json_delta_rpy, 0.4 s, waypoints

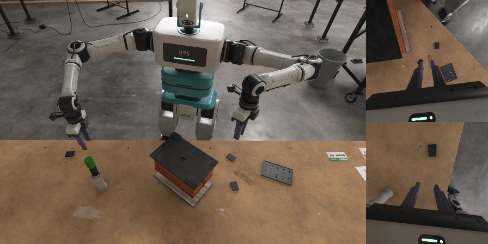R 492 -409 865, 0 2 -100, -98 -22 -1, 46. L 399 301 1037, 0 0 -100, -90 44 0, 24. Base. Camera 1069 207 1767, -67 -15 -72, -24 97 2

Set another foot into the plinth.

{"right": {"position": {"x": 22.4, "y": -110.7, "z": -57.3}, "rotation": {"roll": -1.0, "pitch": 0.0, "yaw": 9.9}}, "left": {"position": {"x": 0.1, "y": 0.1, "z": 0.0}, "rotation": {"roll": 0.0, "pitch": 0.1, "yaw": 0.0}}, "base": {"forward": -0.3, "left": 0.1, "turn_left": 0.0}}
